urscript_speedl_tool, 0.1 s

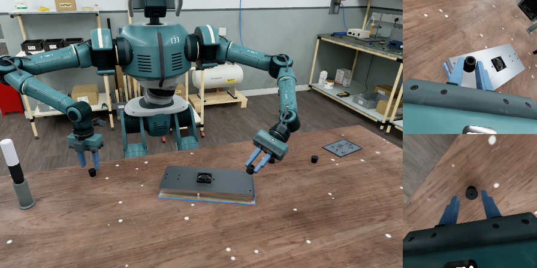R -401 607 909, 0 100 0, 97 0 -23, 44. L 173 546 812, -65 53 -54, -73 -24 64, 24. Base. Camera 656, 0 47 89, 100 -1 0

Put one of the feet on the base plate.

speedl(in_tool([0.000, 0.000, 0.000, 0.00, 0.00, 0.00]), a=5) # right
rq_move(152) # right
speedl(in_tool([0.009, -0.022, 0.078, -0.09, 0.09, 0.64]), a=5) # left
rq_move(255) # left
set_base([0.000, 0.000, 0.00])
